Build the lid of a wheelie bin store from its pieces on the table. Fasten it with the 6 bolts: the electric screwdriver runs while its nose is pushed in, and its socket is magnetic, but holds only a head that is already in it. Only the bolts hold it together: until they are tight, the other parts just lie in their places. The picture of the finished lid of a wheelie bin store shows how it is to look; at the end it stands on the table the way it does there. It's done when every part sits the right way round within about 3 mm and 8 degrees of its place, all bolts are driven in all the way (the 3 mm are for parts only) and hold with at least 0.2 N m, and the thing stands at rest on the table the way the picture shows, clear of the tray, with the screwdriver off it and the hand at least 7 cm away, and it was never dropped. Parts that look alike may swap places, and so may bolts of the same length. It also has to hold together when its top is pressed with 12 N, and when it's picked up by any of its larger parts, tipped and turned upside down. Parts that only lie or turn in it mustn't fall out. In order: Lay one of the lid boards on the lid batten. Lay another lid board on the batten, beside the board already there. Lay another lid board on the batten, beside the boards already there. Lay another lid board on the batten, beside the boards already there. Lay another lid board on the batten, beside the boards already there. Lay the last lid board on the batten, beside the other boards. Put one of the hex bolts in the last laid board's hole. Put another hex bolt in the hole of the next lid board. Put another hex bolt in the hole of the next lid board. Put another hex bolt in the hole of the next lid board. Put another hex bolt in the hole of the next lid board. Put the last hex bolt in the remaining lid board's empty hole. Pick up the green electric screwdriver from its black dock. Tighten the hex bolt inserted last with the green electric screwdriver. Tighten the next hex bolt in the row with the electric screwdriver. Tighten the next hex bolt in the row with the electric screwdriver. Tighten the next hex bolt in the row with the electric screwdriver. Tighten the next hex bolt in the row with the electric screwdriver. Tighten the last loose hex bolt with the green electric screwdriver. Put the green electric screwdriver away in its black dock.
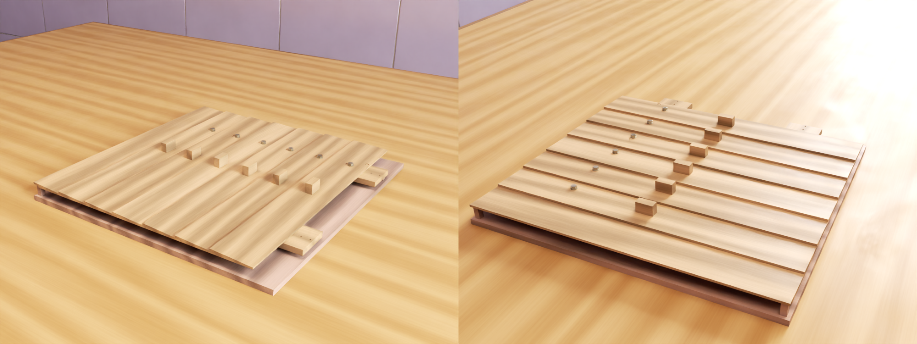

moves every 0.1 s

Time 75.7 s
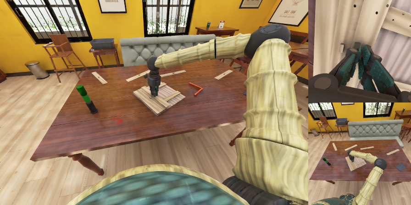C544 R497622406501600500578499563007e597524353

R500505500
R500503500
R500502500
R500502500
hold
R499502500500499500500
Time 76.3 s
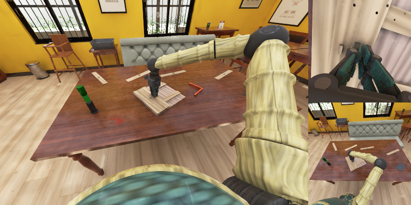C544 R497624406500600501578499563007e597524353

R499502500500500500500
R500502498
R499502498500501500500
hold
hold
R500502499500498500500
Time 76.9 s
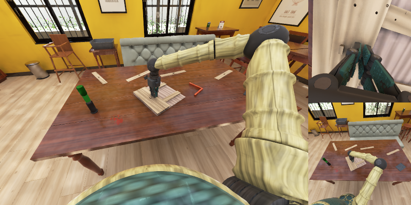C544 R497624406501600501578499562007e597524353

hold
R500501499500500500500
hold
hold
hold
hold
hold
hold
hold
R501501500
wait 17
R500501500500500500515
